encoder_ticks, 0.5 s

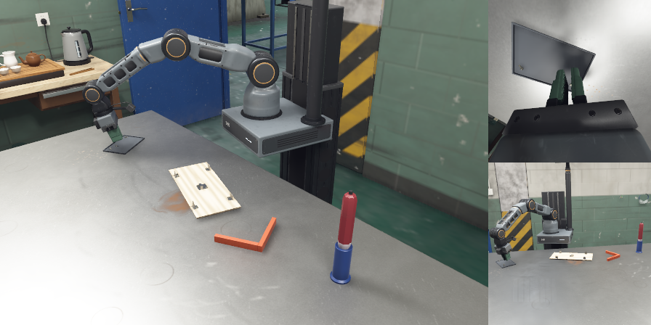R joints 21 64 58 -1 73 -4, 573 -197 814, -26 7 -96, 28 96 0, 10. Torso joints 480. Base. Camera 825 1337 1477, -40 -79 -47, -89 46 -2
2283,2782,2709,2035,2876,2003,10,480,0,0,2048

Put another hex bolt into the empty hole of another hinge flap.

2245,2766,2745,1927,2822,1652,10,480,0,0,2048
